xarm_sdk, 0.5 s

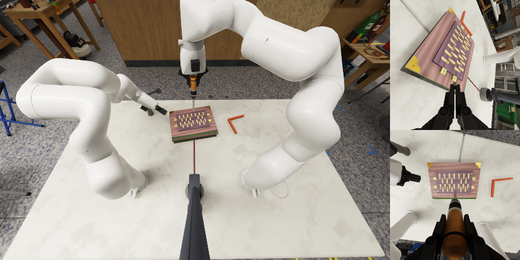R 422 1 404, -1 0 -100, 18 -98 -1, 31. L 441 194 170, -20 -77 -61, -59 -40 70, 2. Camera -91 -1 794, 53 -1 -85, -1 -100 0
right.set_servo_cartesian([422.1, 0.9, 404.1, -179.7, 0.7, 10.2])
right.set_gripper_position(296)
left.set_servo_cartesian([441.0, 194.5, 169.9, 130.8, -22.0, -32.3])
left.set_gripper_position(18)

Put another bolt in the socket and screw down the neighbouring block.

right.set_servo_cartesian([425.0, 12.8, 406.3, -179.7, 0.7, 10.2])
right.set_gripper_position(0)
left.set_servo_cartesian([438.8, 110.3, 164.7, 144.6, -55.3, -63.9])
left.set_gripper_position(0)
